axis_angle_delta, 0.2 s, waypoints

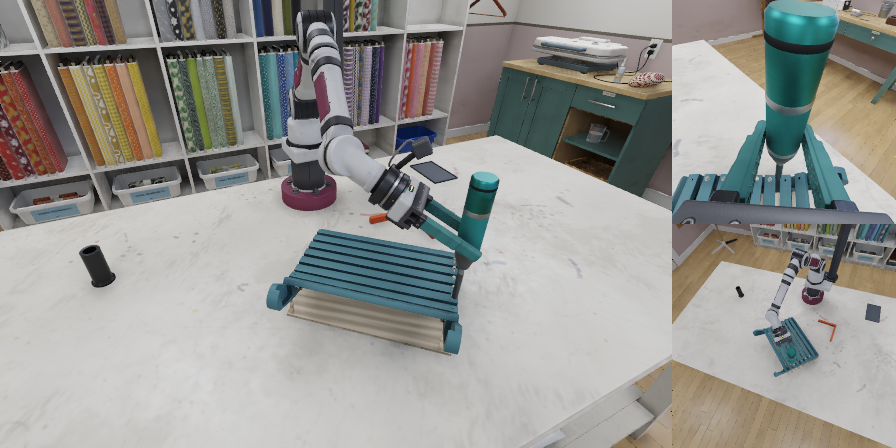R 612 41 227, 62 63 -46, 71 -70 -1, 38. Camera 926 -336 564, -75 35 -56, 42 91 0

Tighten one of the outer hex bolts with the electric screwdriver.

position: 0.0 -0.1 0.1; rotation: 0.00 0.00 -1.00 1.8; gripper: 0.0
